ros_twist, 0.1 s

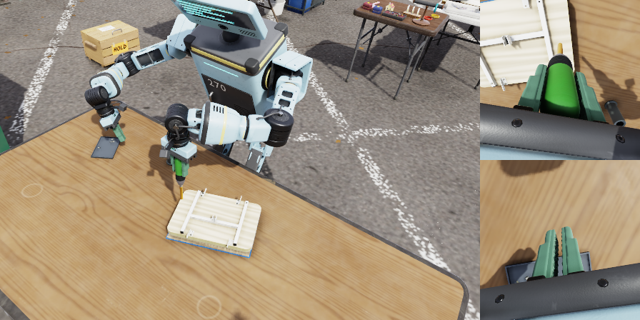R 448 -303 81, -12 40 -91, 78 60 17, 7. L 571 157 249, -1 0 -100, 2 -100 0, 33. Base. Camera 1232 803 1094, -64 -40 -65, -58 81 7

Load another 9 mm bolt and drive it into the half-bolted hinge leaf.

right_twist: {linear: {x: 0.003, y: -0.222, z: -0.057}, angular: {x: -0.92, y: -0.29, z: 0.34}}
right_gripper: {position: 0.008}
left_twist: {linear: {x: 0.089, y: 0.163, z: -0.046}, angular: {x: 0.00, y: 0.00, z: 0.00}}
left_gripper: {position: 0.023}
cmd_vel: {linear: {x: 0.000, y: 0.000}, angular: {z: 0.00}}
